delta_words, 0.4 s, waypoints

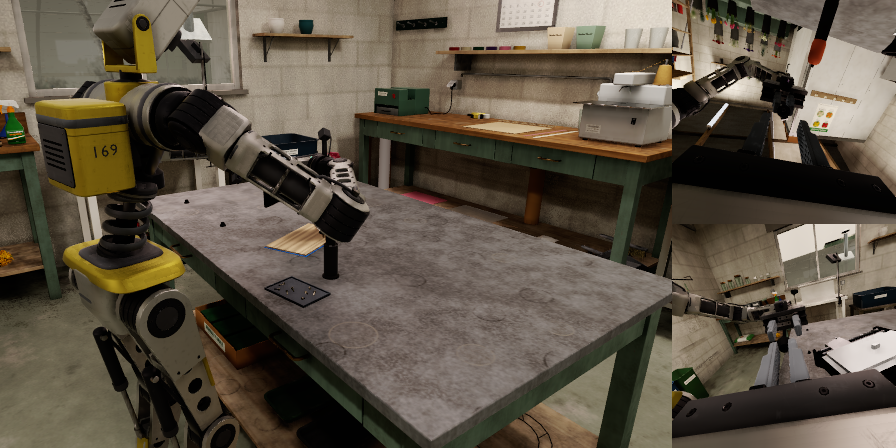R -135 259 1290, -71 -1 70, 70 1 71, 13. L -186 260 1341, 71 0 -70, 70 0 71, 38. Base. Camera 1336, 0 32 95, 100 0 0

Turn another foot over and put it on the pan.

R right 14 near 17 cw 3 close 7 L right 19 near 14 cw 3 B500500393
